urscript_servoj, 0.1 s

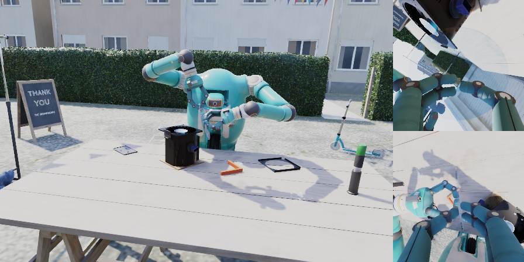R joints 98 44 -60 80 107 -90 151, 494 -32 365, -1 33 -94, -2 -95 -33, 2, tips 0 -7 143, 12 11 146, -12 12 146. L joints 58 45 -42 92 120 -51 -113, 493 -8 282, 2 -94 -33, 84 20 -51, 3, tips 0 9 128, 12 -11 130, -12 -11 129. Torso joints 488. Base. Camera 1785 160 587, -95 -15 -26, -17 99 3
servoj([1.7144, 0.7720, -1.0553, 1.4028, 1.8686, -1.5692, 2.6375]) # right
rq_move(251) # right
set_thumb([0.000, -0.007, 0.143]) # right
set_index([0.012, 0.011, 0.146]) # right
set_middle([-0.012, 0.012, 0.146]) # right
servoj([1.0172, 0.7933, -0.7380, 1.5991, 2.0982, -0.8957, -1.9776]) # left
rq_move(249) # left
set_thumb([0.000, 0.009, 0.128]) # left
set_index([0.012, -0.011, 0.130]) # left
set_middle([-0.012, -0.011, 0.129]) # left
set_torso([0.488])
set_base([0.000, 0.000, 0.0000])

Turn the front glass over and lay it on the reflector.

rq_move(224) # right
set_thumb([0.000, -0.017, 0.144]) # right
set_index([0.012, 0.020, 0.146]) # right
set_middle([-0.012, 0.020, 0.146]) # right
servoj([1.0180, 0.7940, -0.7387, 1.6004, 2.0972, -0.8947, -1.9761]) # left
rq_move(255) # left
set_thumb([0.000, 0.003, 0.125]) # left
set_index([0.012, -0.005, 0.127]) # left
set_middle([-0.012, -0.006, 0.127]) # left
set_base([0.000, 0.000, -0.0002])
